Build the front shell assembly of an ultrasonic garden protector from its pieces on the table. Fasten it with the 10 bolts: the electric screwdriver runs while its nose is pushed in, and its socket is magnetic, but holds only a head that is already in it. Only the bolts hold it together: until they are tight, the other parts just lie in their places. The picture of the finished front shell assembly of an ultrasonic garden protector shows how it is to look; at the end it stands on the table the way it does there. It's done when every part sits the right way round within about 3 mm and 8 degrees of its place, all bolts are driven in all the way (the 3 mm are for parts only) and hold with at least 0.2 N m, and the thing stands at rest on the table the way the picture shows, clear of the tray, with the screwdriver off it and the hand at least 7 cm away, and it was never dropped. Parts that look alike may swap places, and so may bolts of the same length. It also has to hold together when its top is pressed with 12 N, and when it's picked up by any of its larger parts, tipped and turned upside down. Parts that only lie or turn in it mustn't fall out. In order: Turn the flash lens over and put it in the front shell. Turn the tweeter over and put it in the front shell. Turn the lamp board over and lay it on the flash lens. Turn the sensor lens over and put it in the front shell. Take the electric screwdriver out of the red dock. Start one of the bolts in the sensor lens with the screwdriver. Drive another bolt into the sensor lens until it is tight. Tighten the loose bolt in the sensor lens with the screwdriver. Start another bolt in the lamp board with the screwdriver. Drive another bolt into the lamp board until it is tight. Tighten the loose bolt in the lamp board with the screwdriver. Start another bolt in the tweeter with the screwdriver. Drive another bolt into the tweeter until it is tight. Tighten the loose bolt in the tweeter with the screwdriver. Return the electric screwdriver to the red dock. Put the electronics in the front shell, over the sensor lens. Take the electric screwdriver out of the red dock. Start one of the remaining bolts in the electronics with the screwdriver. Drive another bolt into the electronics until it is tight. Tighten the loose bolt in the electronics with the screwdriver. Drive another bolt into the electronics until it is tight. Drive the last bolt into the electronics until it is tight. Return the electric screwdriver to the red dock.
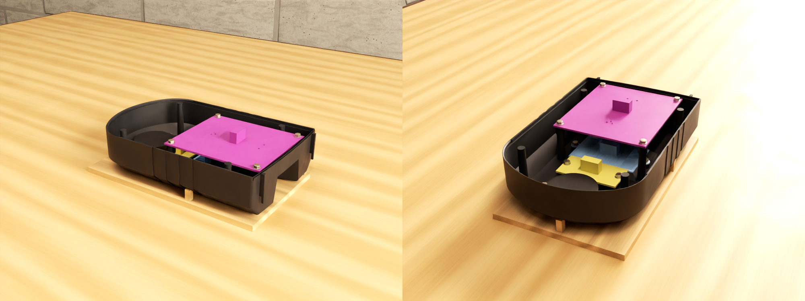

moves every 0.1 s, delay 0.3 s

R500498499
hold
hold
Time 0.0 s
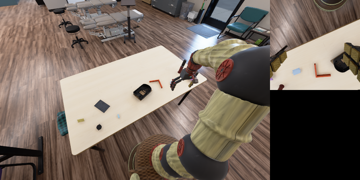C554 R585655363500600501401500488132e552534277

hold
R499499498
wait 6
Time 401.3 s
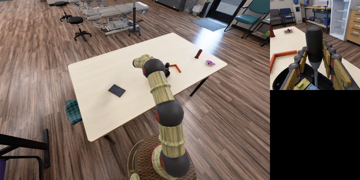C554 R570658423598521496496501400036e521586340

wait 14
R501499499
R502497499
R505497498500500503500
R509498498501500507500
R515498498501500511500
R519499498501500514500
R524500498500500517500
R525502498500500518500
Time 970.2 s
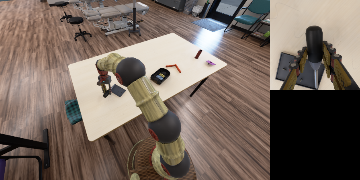C554 R435685374496599485404500528036e494564312

R501497499
R500494496
R500489494
R500483494
R500481495
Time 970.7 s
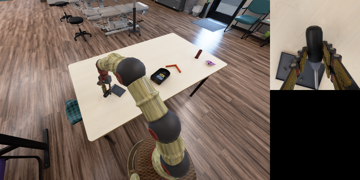C554 R435685374496599485404500528036e494564312

R501483496
R501490497
hold
hold
R501497500
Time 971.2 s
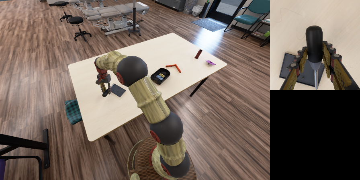C554 R435679371496599485404500528036e495561309

hold
hold
hold
hold
hold
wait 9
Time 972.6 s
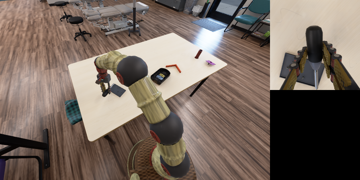C554 R434679371496599484404500528036e496561308

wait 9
R503496500
R507494502501502501500
R514491506502505502500
R525486511503509505500
R535482517504512507500
R543478521505515508500
R547477523505517509500
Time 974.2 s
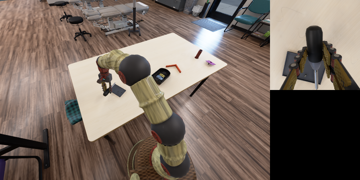C554 R438677373493599486405498532036e498559308

R548477523504518510500
R549479523504517510500
R548479524503517510500
R548479524502517510500
R548479523501517511500
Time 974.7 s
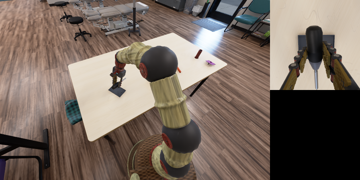C554 R459668384475597498420480556036e515549303

R548480522501516512500
R548481522501516512500
R549482522500516512500
R549483523500516513500
R549484523499515514500
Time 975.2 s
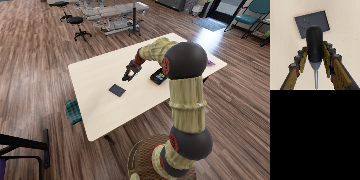C554 R483659397457590511445465575036e530544299

R549486523498514514500
R550487523498514515500
R549489523498514515500
R549489522497514515500
R548490522496513516500
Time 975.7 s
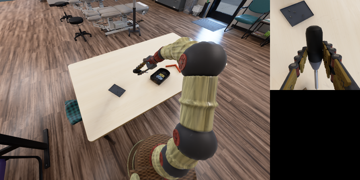C554 R507652409441578522476457587036e543545301

R548490523496512516500
R549492523496511516500
R548492522495511517500
R548494522495510518500
R547494523495510518500
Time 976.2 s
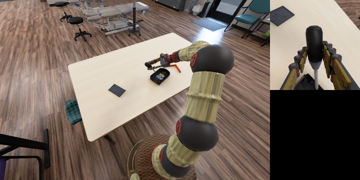C554 R531647420428561532508461592036e557551309

R547495523494509518500
R546495522494508518500
R546495522494507518500
R545496522494507518500
R542496520494506516500
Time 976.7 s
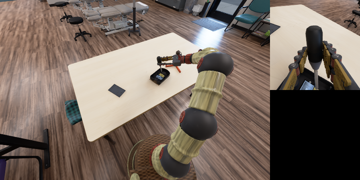C554 R555645432418541540533478592036e573565319

R535496516495505514500
R524496510497503510500
R514497505499502507500
R505497502
R501497500500501501500
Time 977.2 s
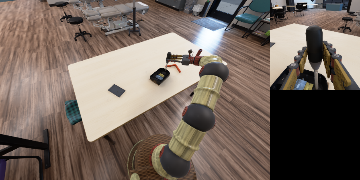C554 R576644442413522544545499589036e588583328

hold
hold
hold
hold
hold
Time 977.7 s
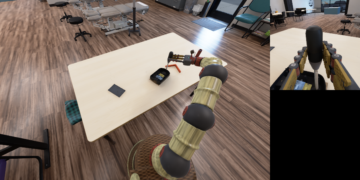C554 R579644444413518545546501589036e591587329

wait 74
R497498500
R494498501
R490499504
R486500506501500501500
R484503507
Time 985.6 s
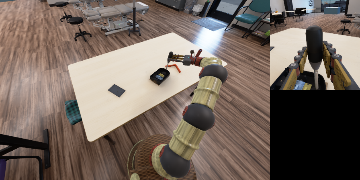C554 R578644444413518545546501589036e591587330

R485505506
R489507504
R493511501
R497514499
R499513499
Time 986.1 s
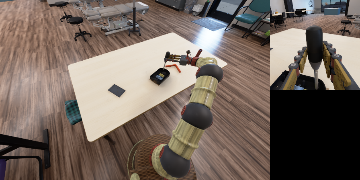C554 R572647447412517545546501589036e588589332

R500509499
R499504499
R499500498
hold
hold
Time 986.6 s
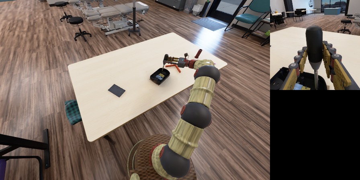C554 R571654448412517545546501589036e588592333

hold
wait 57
R498498499
R498500499
R498501499
R499501498
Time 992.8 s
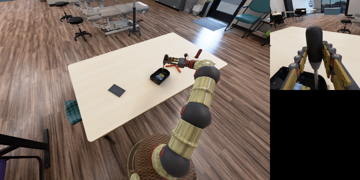C554 R571654448413517545546501589036e588593334

R499500498
hold
R499499499
R499499499
R499499499
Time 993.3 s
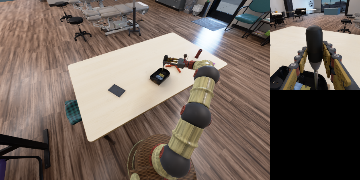C554 R571656448413517545546501589036e588593334

R499499499
hold
R499499499
R500499499
hold
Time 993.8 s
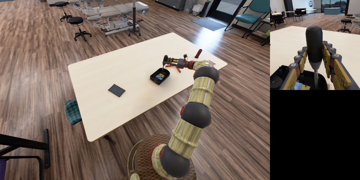C554 R570657448413517545546501589036e588594334

R500499498
hold
R499499498
hold
R499499499
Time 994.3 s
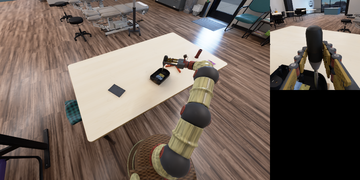C554 R571657448413517545546501589036e589595334

R499499499
R499497499
hold
hold
hold
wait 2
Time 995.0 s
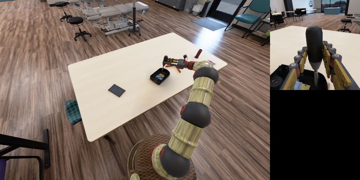C554 R571658448412517545546501589036e589595335

hold
hold
hold
hold
hold
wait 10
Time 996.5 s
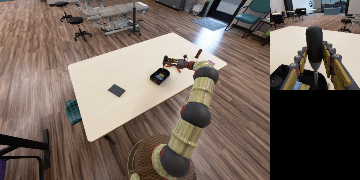C554 R571657448413517545546501589036e589595334

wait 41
R499499498
R500500498
R500501499
R499503499
R499504499
hold
hold
hold
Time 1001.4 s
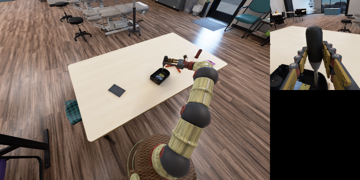C554 R571658448412517545546501589036e589596335

hold
hold
hold
hold
hold
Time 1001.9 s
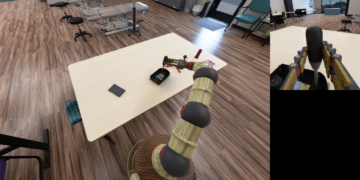C554 R571658448412517545546501589036e589596335

hold
hold
hold
hold
hold
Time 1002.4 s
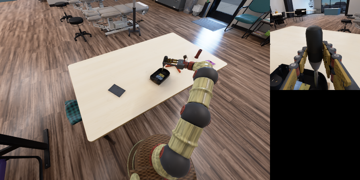C554 R571658448412517545546501589036e589596335

hold
hold
hold
hold
hold
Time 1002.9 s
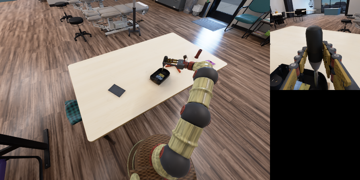C554 R571658448412517545546501589036e589596335

hold
hold
hold
hold
hold
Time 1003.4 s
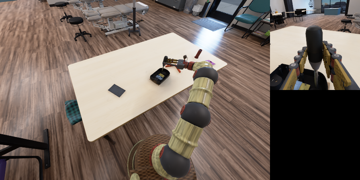C554 R571658448412517545546501589036e589596335

hold
R499501499
R499503499
R499504499
R499505499
hold
R498505499
hold
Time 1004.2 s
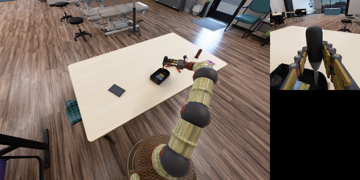C554 R571659449412517545546501589036e589596336

R498505499
R499506499
hold
hold
hold
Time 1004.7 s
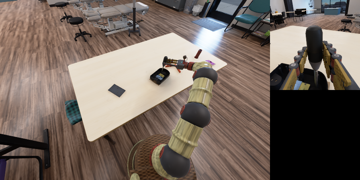C554 R571659449412517545546501589036e589597336

R498506499
hold
hold
hold
hold
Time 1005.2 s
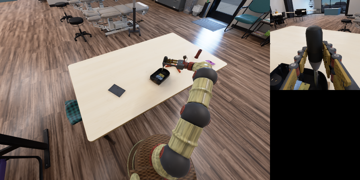C554 R571659449412517545546501589036e589597336

R499506499
hold
hold
hold
hold
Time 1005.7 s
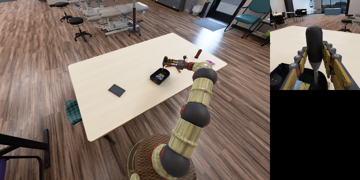C554 R571660449412516545546501589036e589598337

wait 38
R498504499
R498500498
R496498499500501498500
R493498499500501495500
R487499500500500491500
R482500500499500487500
R478501501499500484500
R475503501498500482500
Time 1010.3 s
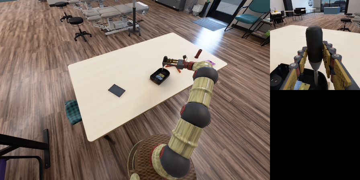C554 R570659449413519546547500589036e588595335

R474505502498499482500
R475507502498499483500
R478506502498500485500
R481506501499500487500
R485505501500500491500
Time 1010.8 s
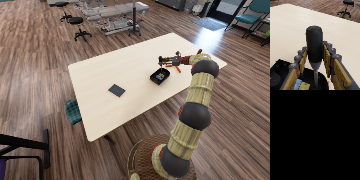C554 R560660450423545544545490589036e578581332

R489504500500500494500
R491499500500500497500
R492491500
R491481500
R488471500
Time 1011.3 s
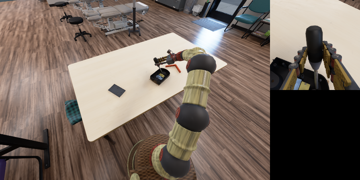C554 R552663451436563543542482589036e569573330

R486469500
R488475500
R495482499500499501500
R502488497500499502500
R511489494501500505500
